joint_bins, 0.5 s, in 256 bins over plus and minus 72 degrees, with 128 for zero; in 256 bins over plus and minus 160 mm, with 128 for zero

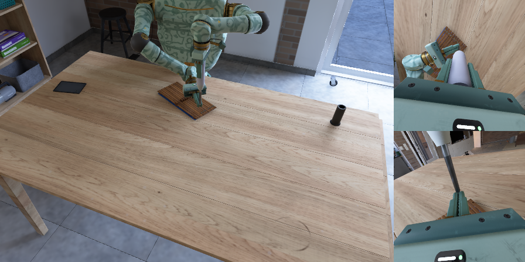R joints 99 -5 -127 96 22 -92 -28, 560 125 64, 89 40 -20, 41 -91 0, 2. L joints 121 26 -92 82 145 -120 -1, 570 130 245, 0 -1 -100, 99 -14 0, 36. Torso joints 210. Base. Camera 1688 298 948, -72 -12 -68, -17 99 1

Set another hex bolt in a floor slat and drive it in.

128 128 128 128 128 128 128 0 134 126 119 126 130 136 158 60 128 128 128 128
